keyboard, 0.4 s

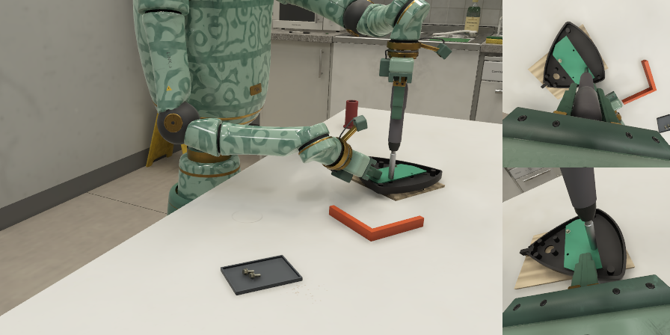R 286 419 1104, 75 49 44, 51 0 -86, 0. L 323 273 1107, 0 100 0, -29 0 -96, 34. Base. Camera 455, 0 34 94, 100 0 0

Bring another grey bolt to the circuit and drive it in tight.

L> a1 f1 x10
